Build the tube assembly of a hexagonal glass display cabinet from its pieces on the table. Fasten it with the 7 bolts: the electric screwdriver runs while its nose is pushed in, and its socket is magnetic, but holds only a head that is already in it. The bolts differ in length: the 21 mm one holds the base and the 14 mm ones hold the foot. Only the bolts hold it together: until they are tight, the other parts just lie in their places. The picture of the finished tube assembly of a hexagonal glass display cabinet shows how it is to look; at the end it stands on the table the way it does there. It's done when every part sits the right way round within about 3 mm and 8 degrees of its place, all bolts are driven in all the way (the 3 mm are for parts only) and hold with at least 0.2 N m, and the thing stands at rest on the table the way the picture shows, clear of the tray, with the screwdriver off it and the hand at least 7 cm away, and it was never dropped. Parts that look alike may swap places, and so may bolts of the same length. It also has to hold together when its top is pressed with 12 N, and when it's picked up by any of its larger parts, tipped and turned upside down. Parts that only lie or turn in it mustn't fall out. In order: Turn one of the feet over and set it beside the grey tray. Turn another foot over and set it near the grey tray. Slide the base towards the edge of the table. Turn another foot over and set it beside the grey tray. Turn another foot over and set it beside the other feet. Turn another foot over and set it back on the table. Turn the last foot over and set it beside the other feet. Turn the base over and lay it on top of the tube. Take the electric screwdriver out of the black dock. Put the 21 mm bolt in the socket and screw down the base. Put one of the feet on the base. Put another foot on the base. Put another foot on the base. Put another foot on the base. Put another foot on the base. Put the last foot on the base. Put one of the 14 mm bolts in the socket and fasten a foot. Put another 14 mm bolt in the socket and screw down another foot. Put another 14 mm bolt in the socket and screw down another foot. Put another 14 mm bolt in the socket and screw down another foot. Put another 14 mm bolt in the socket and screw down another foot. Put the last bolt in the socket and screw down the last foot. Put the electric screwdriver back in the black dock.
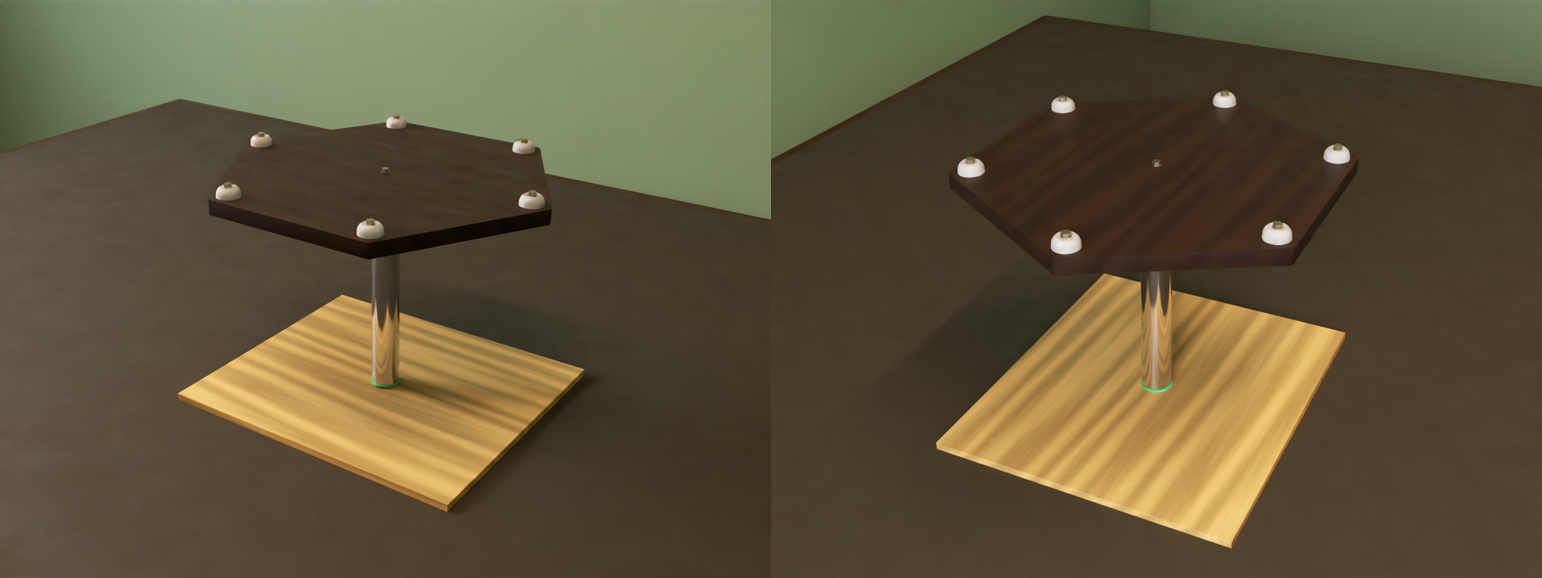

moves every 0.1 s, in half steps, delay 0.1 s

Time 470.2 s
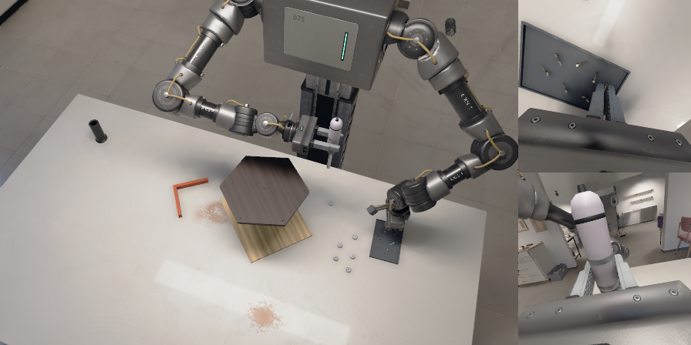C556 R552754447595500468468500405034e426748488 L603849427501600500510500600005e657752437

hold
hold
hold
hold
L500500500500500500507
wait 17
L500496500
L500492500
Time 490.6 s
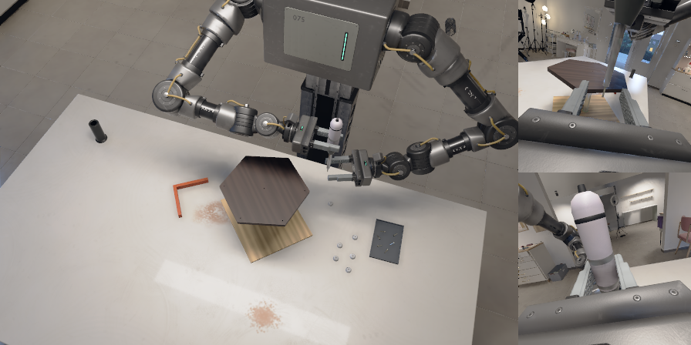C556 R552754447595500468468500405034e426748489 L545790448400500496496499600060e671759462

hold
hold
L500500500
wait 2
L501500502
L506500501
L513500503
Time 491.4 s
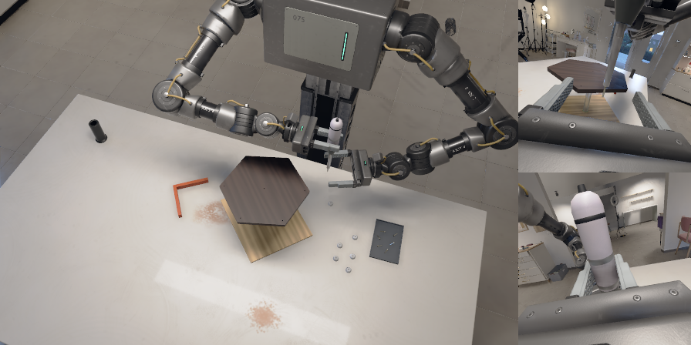C556 R552754447595500468468500405034e426748488 L545790448400500496496499600100e671759462

L521500501
R497496500 L520502499499502498500
R489488499 L506504498498504494500
R475474494 L480504498498506491500
R453460489 L448504496500508487500e467518465
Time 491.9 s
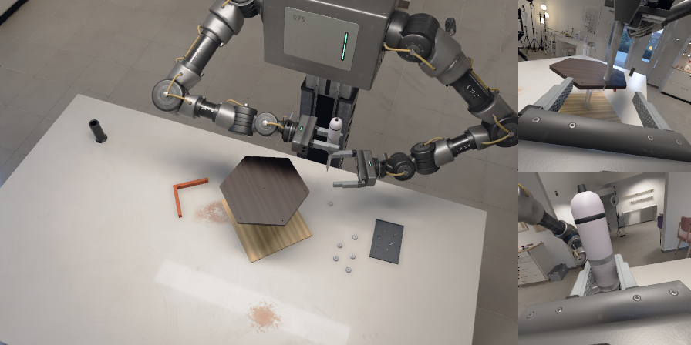C556 R551753447595500468468500405034e426748489 L549791448400502498498500600100e673756462

R435452486 L418504491499510483500
R418454484 L403502488496514480500
R409464483 L397502488498514478500
R401478480497500500500 L395502487498514478500
R397496475 L395500487498514478500
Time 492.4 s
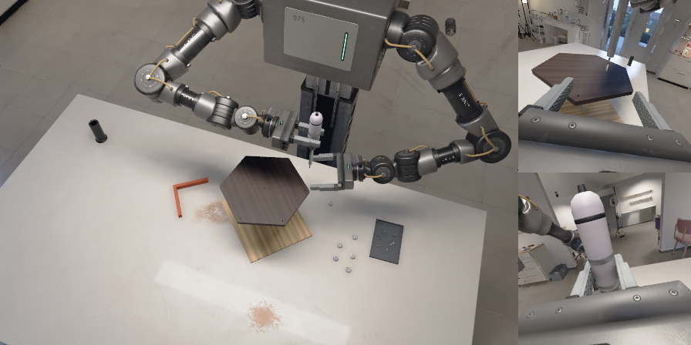C556 R535744443595500468468500405034e413737495 L530791446402516507507501600100e659764450

R399518476e457476552 L397502488498516478500
R402536477 L403504488498514478500
R410548478 L413502491498512481500
R424554482 L427500492497510484500
R449550487 L451500496498508488500
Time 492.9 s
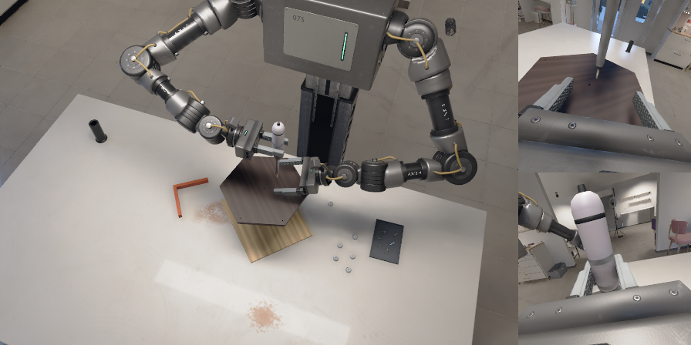C556 R510749437595500468468499405034e403732508 L504792443407533518519501598100e632768434

R471544493 L472500497499504493500
R490534498 L490500500
R500526500
R503516503
R503508503
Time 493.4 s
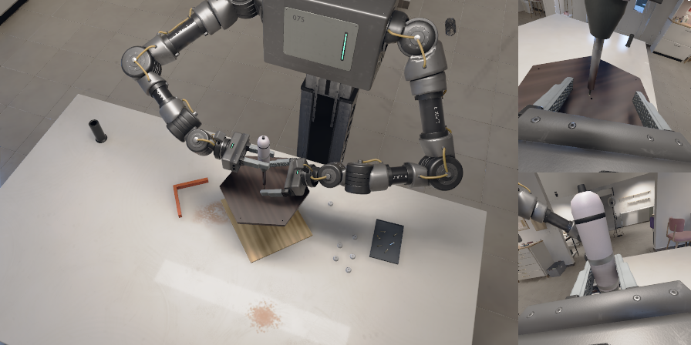C556 R502759436595500468468499405034e403735510 L497792442410538521523500597100e622767430

hold
hold
hold
hold
hold
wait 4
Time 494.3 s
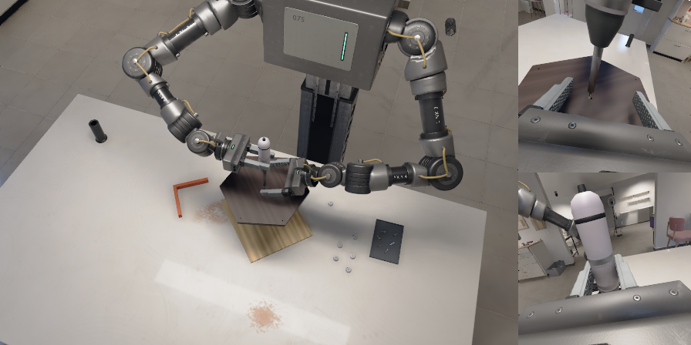C556 R502761436595500468468499405034e403736510 L497792443410538521523500597100e622767430

hold
hold
hold
hold
hold
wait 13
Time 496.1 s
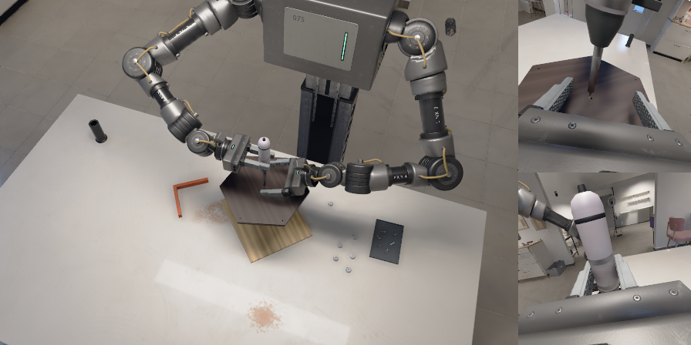C556 R502761436595500468468499405034e403736510 L497792443410538521523500597100e622767430

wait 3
R500500500
hold
R502502499
R500502497
hold
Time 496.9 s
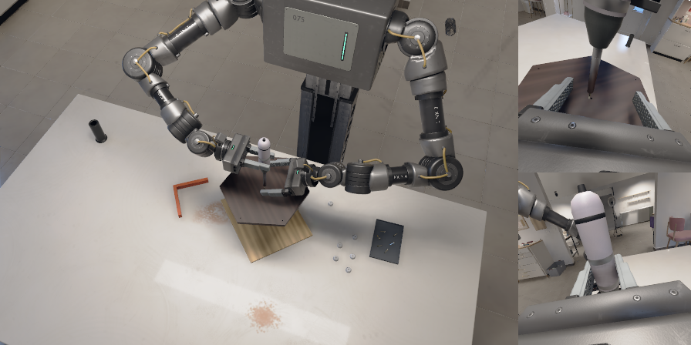C556 R502761436595500468468499405034e404736510 L497792443410538521523500597100e622767430

hold
hold
R500500500
R500502500
hold
hold
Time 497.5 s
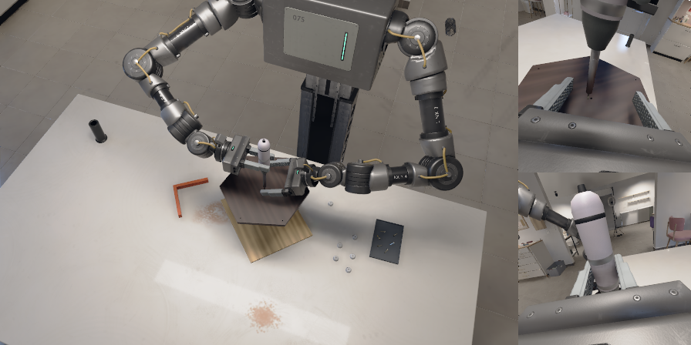C556 R502762435595500468468499405034e404737510 L497792443410538521523500597100e622767430

R501500502
hold
hold
hold
R500498500
hold
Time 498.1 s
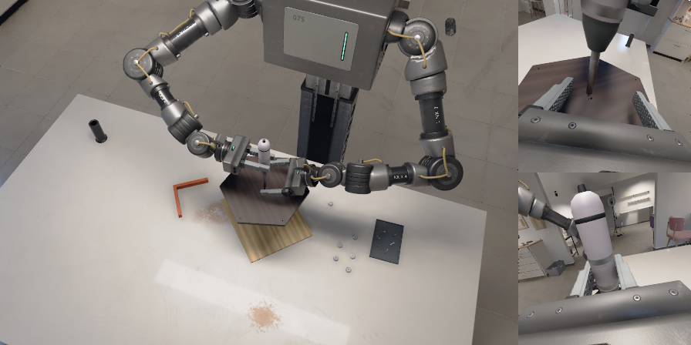C556 R502762435595500468468499405034e404737510 L497792443410538521523500597100e622767430

hold
hold
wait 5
R501496502
R501494502
R500494503
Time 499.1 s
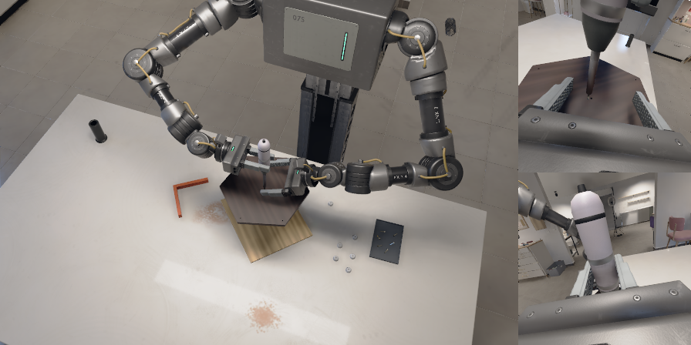C556 R502762435595500468468499405034e404737510 L497792443410538521523500597100e622767430

R498496507
R496498508
R498498510
hold
hold
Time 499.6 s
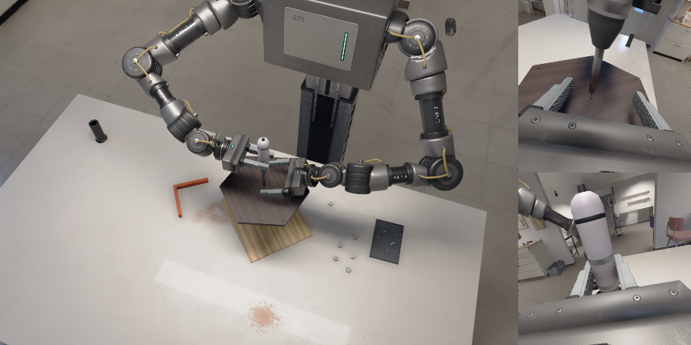C556 R502761437595500468468499405034e403736511 L497792443410538521523500597100e622767430

hold
R500500500
R500502500
R498504501
hold
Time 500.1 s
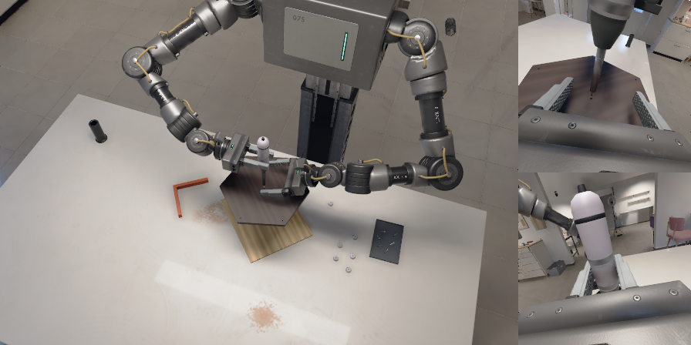C556 R501761437595500468468499405034e403736511 L497792443410538521523500597100e622767430

R500502500
hold
hold
hold
hold
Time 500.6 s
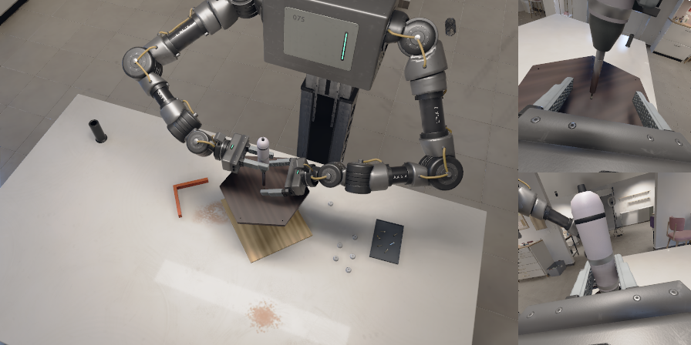C556 R501762437595500468468499405034e403737511 L497792443410538521523500597100e622767430

hold
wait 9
R500498500
R500496500
R500494500
R502494499
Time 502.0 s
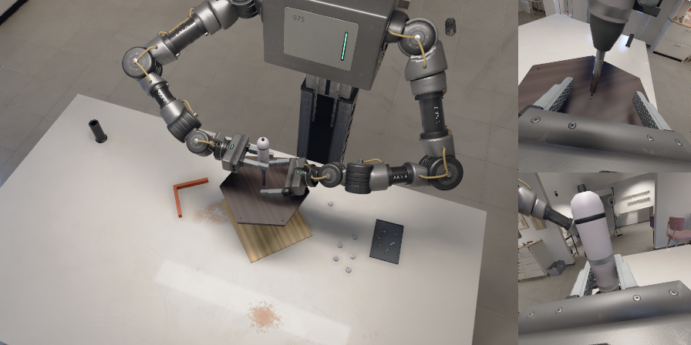C556 R501762437595500468468499405034e403737512 L497792443410538521523500597100e622767430

R502494499
R502498499
R500500500
hold
R500502500
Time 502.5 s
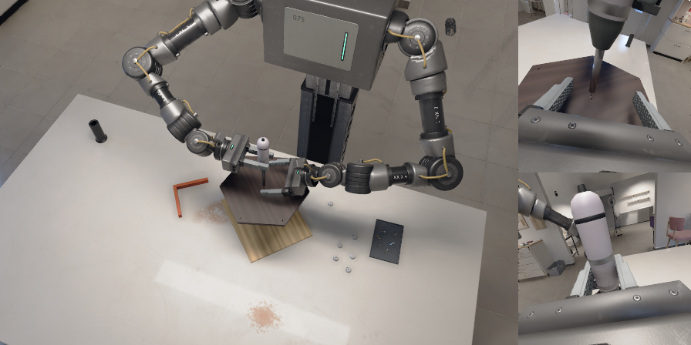C556 R501762436595500468468499405034e403737511 L497792443410538521523500597100e622767430

R501502502
R501502502
hold
hold
R500502500500500500500
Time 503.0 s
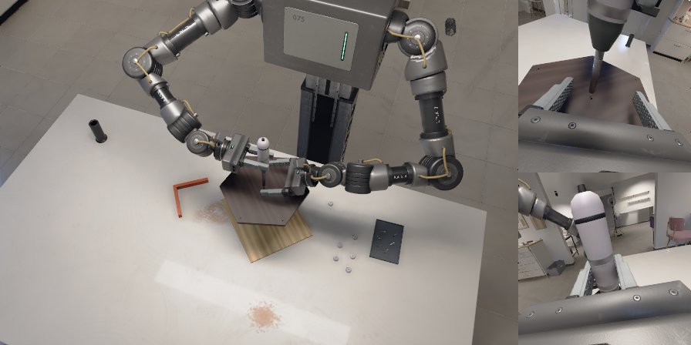C556 R501762437595500468468499405034e403737511 L497792443410538521523500597100e622767430

hold
hold
hold
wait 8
R500496500
R500492500
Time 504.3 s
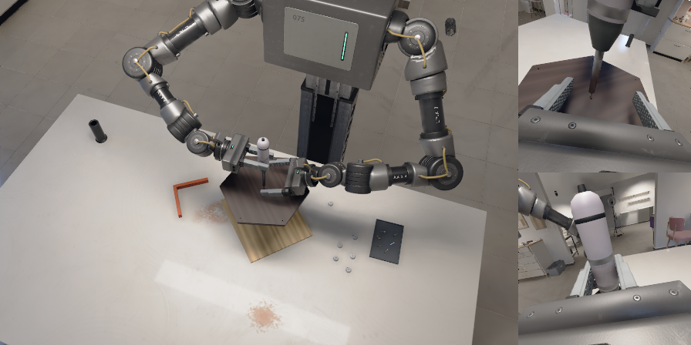C556 R501762437595500468468498405034e403737511 L497792443410538521523500597100e622767430

R502488496
R502488493
hold
R502496499
hold
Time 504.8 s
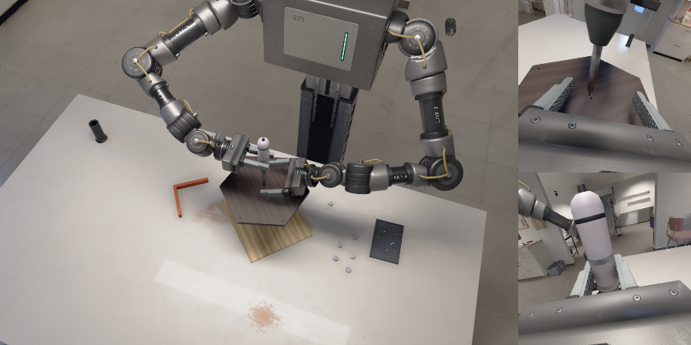C556 R502760436595500468468499405034e403736511 L497792443410538521523500597100e622767430

hold
hold
hold
hold
hold
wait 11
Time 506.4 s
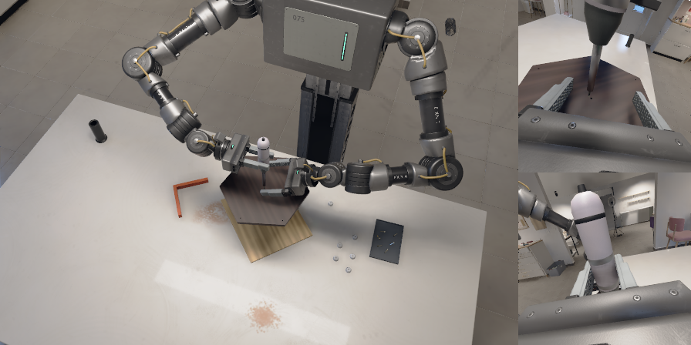C556 R502760436595500468468499405034e403736511 L497792443410538521523500597100e622767430

hold
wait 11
R501500504
R501502507
R499504508
R501504507
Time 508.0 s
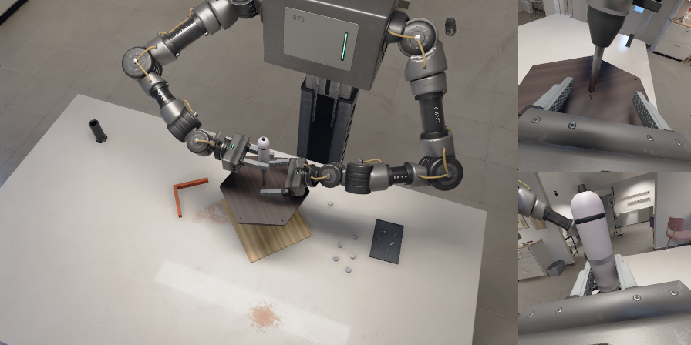C556 R502761436595500468468499405034e403736511 L497792443410538521523500597100e622767430

hold
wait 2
R502500499
R500502500
R501504502
hold
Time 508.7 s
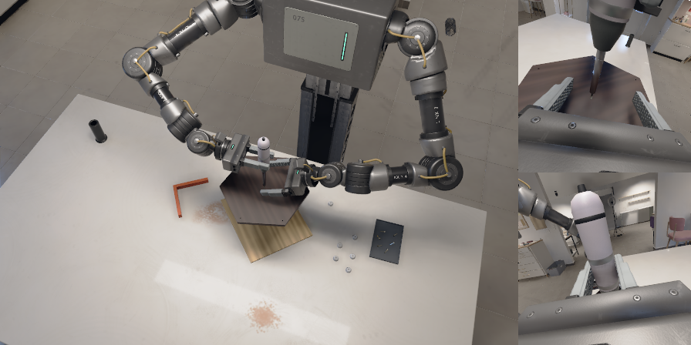C556 R502762437595500468468499405034e403737511 L497792443410538521523500597100e622767430

R501502502
hold
hold
hold
hold
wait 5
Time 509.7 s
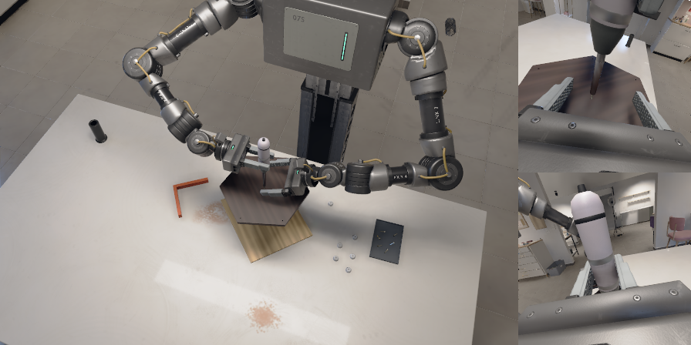C556 R502763437595500468468499405034e403737511 L497792443410538521523500597100e622767430

hold
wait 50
R500502500
R500504500
R500506500
R500506500
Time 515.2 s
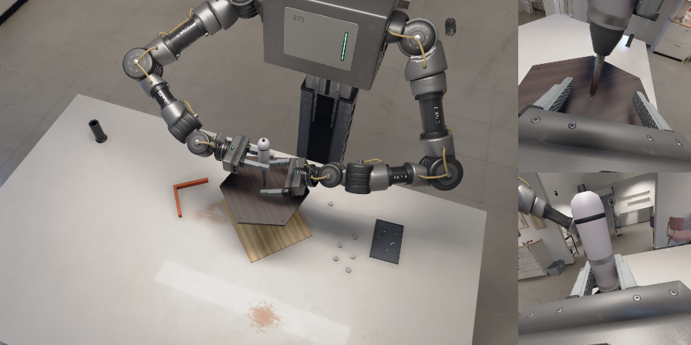C556 R502763437595500468468499405034e403737511 L497792443410538521523500597100e622767430

R501506502
R501504502
R501504502
hold
R501502502
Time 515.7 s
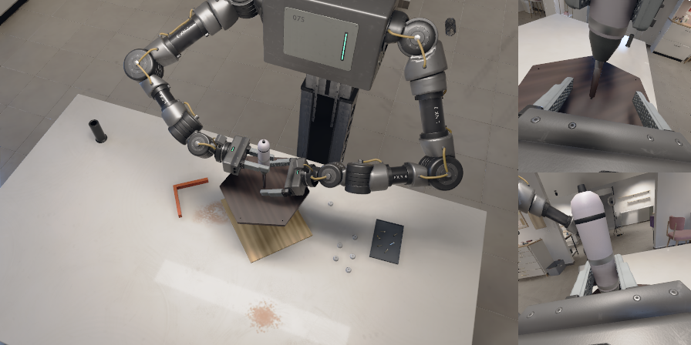C556 R502765437595500468468498405034e404738511 L497792443410538521523500597100e622767430

hold
R501500502
R501500502
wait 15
R500498500
R500496500
R501496502
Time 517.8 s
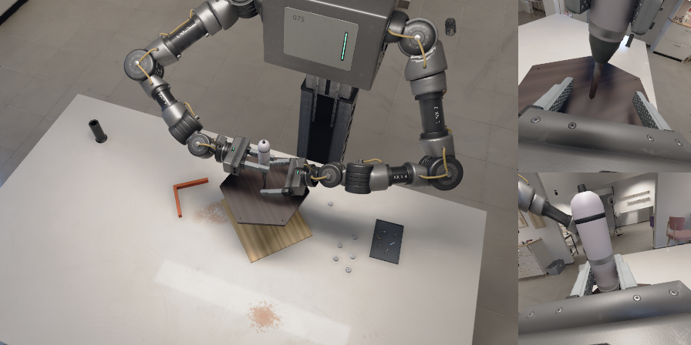C556 R502765437595500468468498405034e404738511 L497792443410538521523500597100e622767430

R503496503
hold
R503498503
R503498503
hold
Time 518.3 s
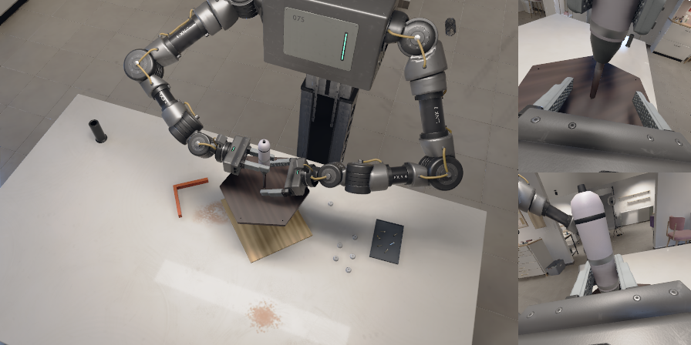C556 R502765437595500468468498405034e404738512 L497792443410538521523500597100e622767430

R500498500
hold
hold
hold
Re501494494
R502500499
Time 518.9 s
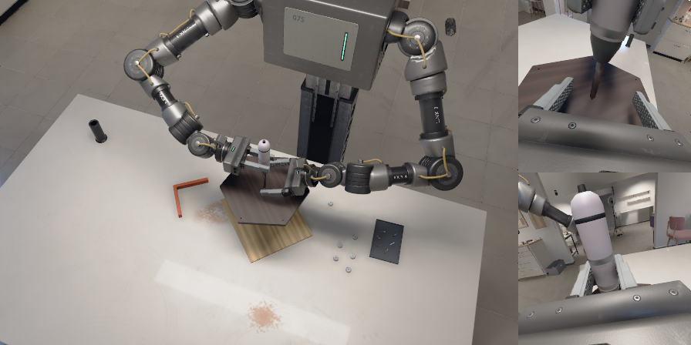C556 R502765437595500468468498405034e404738512 L497792443410538521523500597100e622767430

hold
hold
R501500502
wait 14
R500504500
hold
R500506500
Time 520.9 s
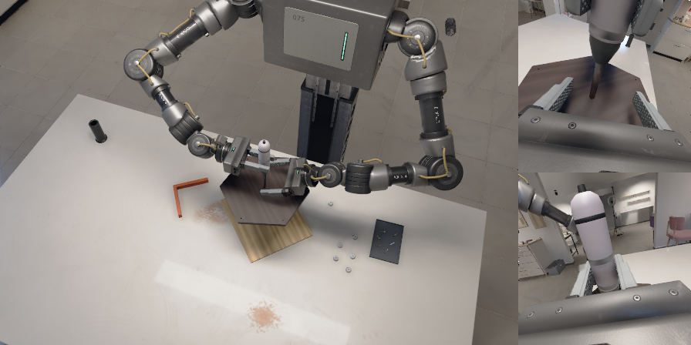C556 R502766437595500468468498405034e404738511 L497792443410538521523500597100e622767430

R501506502
hold
R500506500
R500506500
hold
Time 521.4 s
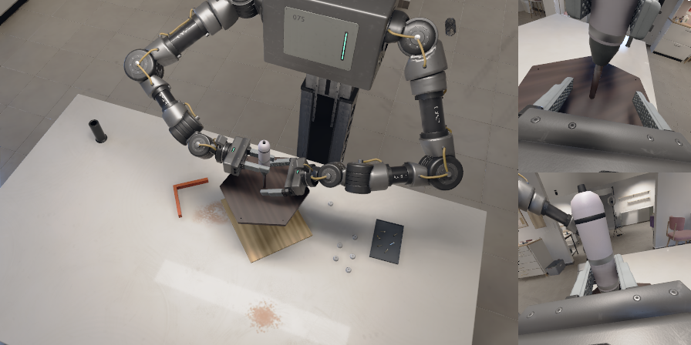C556 R502766437595500468468498405034e404738511 L497792443410538521523500597100e622767430

hold
R500506500
hold
R500508500
hold
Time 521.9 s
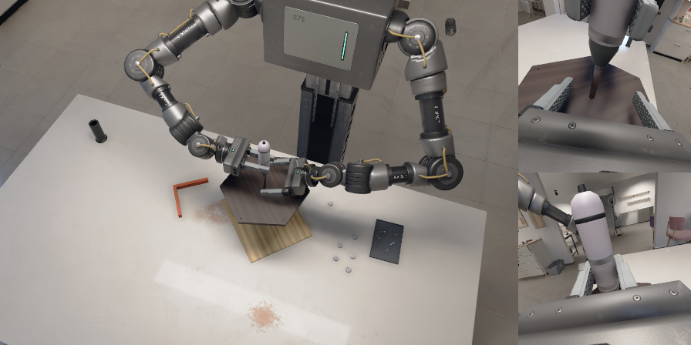C556 R502766437595500468468498405034e404738511 L497792443410538521523500597100e622767430

hold
hold
hold
hold
hold
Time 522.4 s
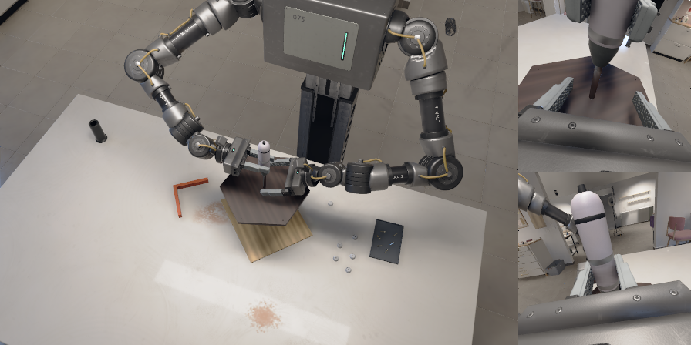C556 R502767437595500468468498405034e404738511 L497792443410538521523500597100e622767430

Re508538522
hold
R500506500
R500508500
hold
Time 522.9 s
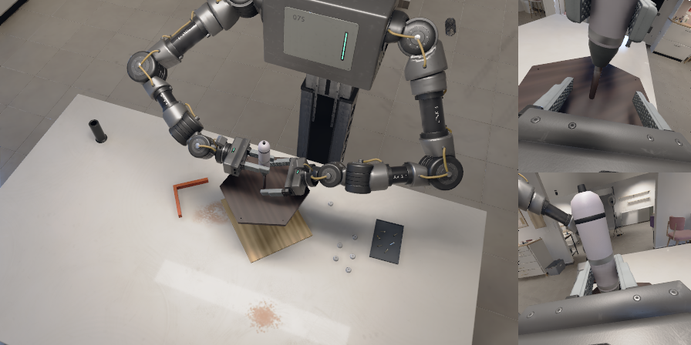C556 R502767437595500468468498405034e405743513 L497792443410538521523500597100e622767430

hold
hold
hold
R500508500
hold
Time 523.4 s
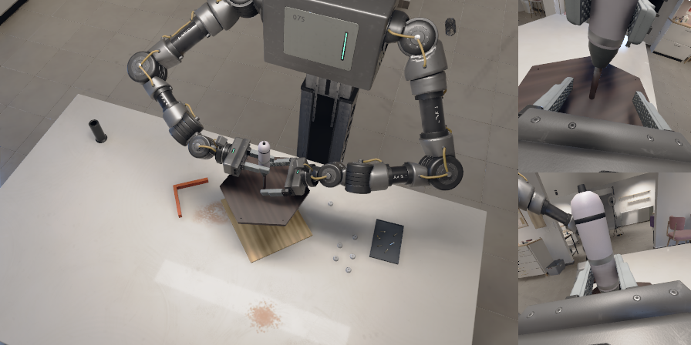C556 R502767437595500468468498405034e405743513 L497792443410538521523500597100e622767430

hold
hold
hold
hold
R500508500
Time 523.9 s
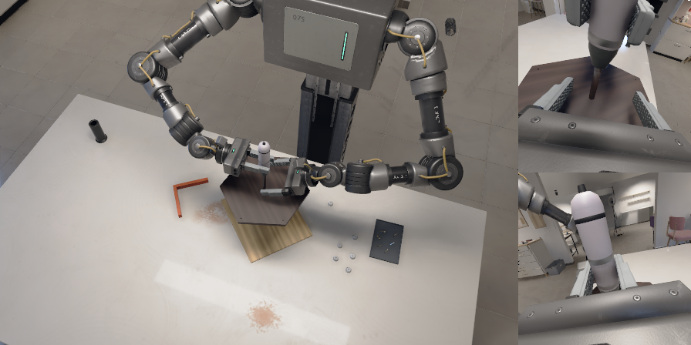C556 R502767437595500468468498405034e405743513 L497792443410538521523500597100e622767430

hold
hold
hold
hold
R500508500
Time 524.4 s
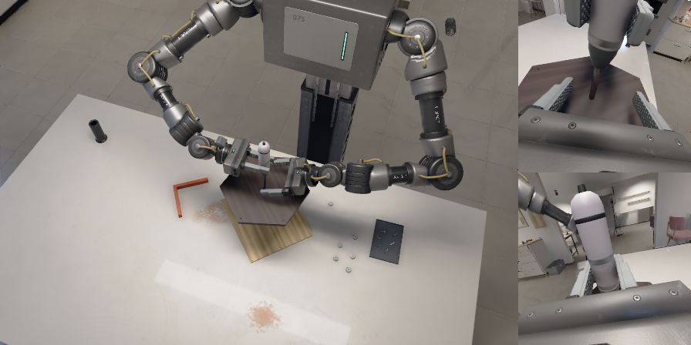C556 R502767437595500468468498405034e405743513 L497792443410538521523500597100e622767430

hold
hold
hold
hold
R501508502
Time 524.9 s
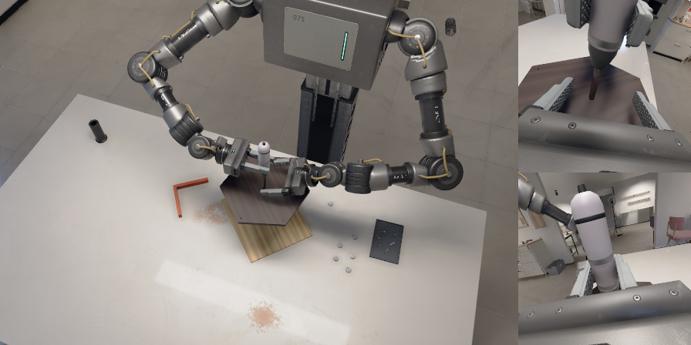C556 R502767437595500468468498405034e405743514 L497792443410538521523500597100e622767430

hold
hold
hold
hold
hold
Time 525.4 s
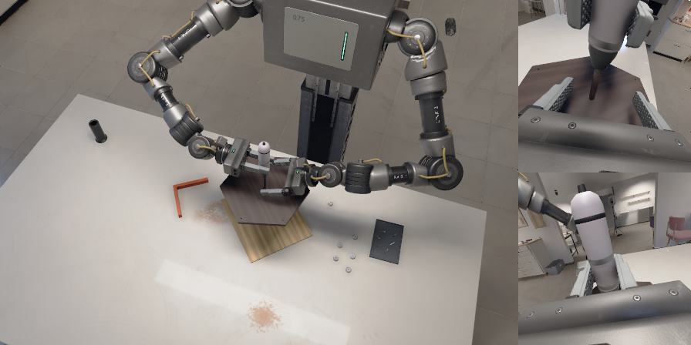C556 R502768437595500468468498405034e405743514 L497792443410538521523500597100e622767430

R500508500
L506498498
L517494496500500500460
L537486491500500500460
L556480486500500500460
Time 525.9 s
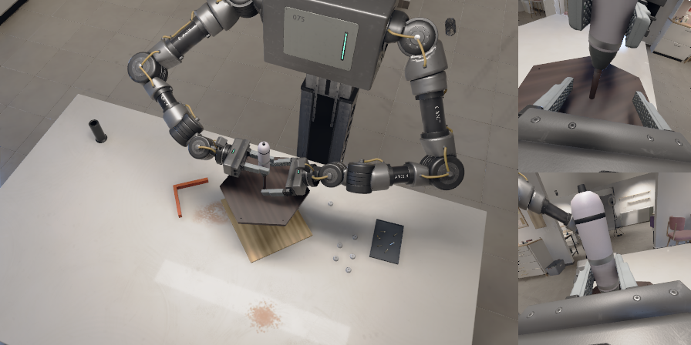C556 R502768437595500468468498405034e405744514 L498792442410538521523500597098e624766430

L570470482500500497460
L578464478501500494467
L581460476498500488500
R500508500 L582458475496500483500
L587470471494498477500
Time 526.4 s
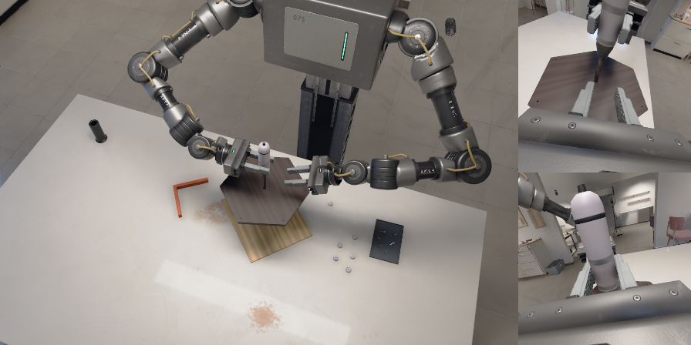C556 R502768437595500468468498405034e405743514 L515784438411542520522500598036e640756428

L596488466495496471500
L595514465496496470500
L592536464495498471500
R503508500 L581560470497498474500
R501508502 L574572474497498477500
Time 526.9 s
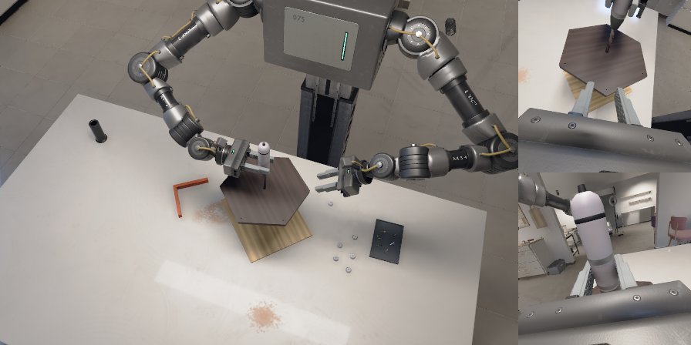C556 R502768437595500469469498405034e406743513 L536782431421560516520499598036e654740426

L564580477496498480500
L558584479495498481500
L552590481496498483500
L552598481496496483500e504514512
R500508500 L546602481497496484500
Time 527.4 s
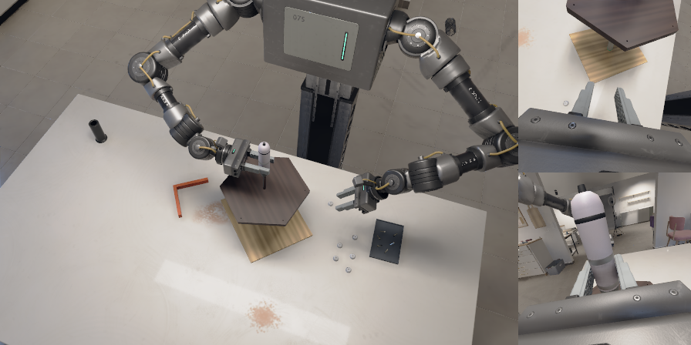C556 R502768437595500468468498405034e405744514 L554804424434574512518499598036e659741431

L540602483497498487500
L536600484497498487500
L534600485497498487500
L531594488497498490500
L528584490497498490500
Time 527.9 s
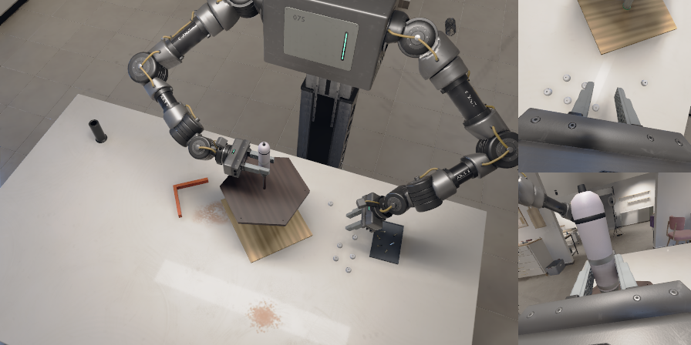C556 R502768437595500468468498405034e405744513 L564826420443581509516500599036e657747433

L522564492
L513542494498498494500
L507522497
hold
hold
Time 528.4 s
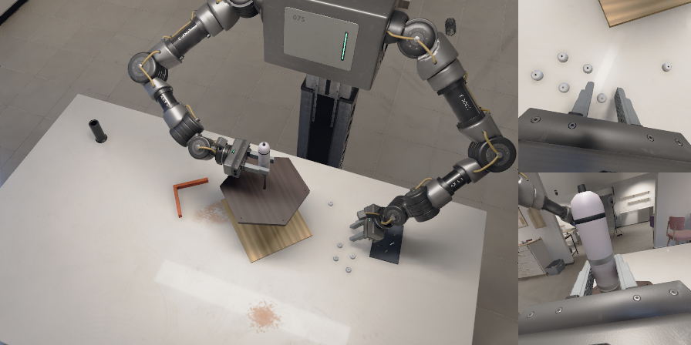C556 R502768437595500468468498405034e405744513 L569843418448585507514500599036e655753435

hold
hold
hold
hold
L502500499
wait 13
L499500498500500500496
L502502499
L506504498
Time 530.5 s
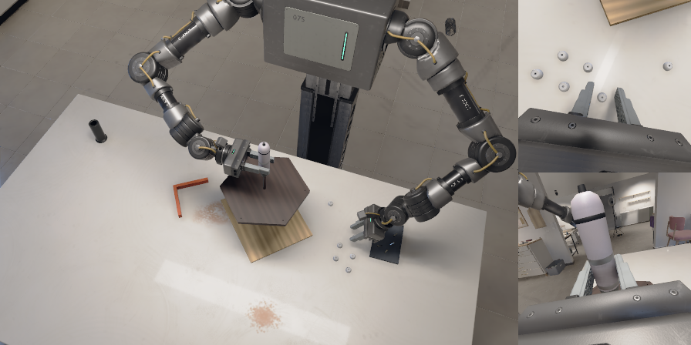C556 R502768437595500468468498405034e405744513 L570843418448585507514500599036e655753435

L510506500500500500496
L510508500500500500496
L509508498
L506508498
L503510497
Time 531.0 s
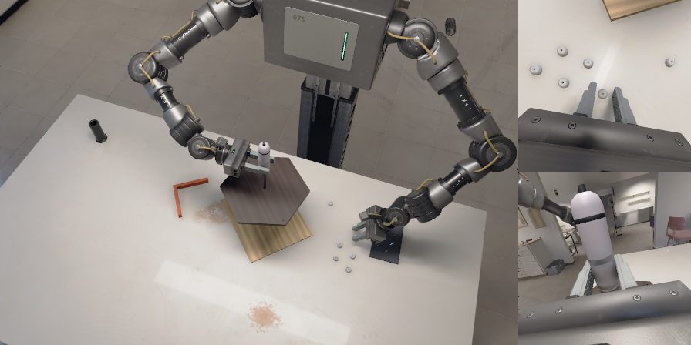C556 R502768437595500468468498405034e405744513 L571845418448585507514500599028e655753436

L500512500
L501510502
L501510502
L501510502
L500510500
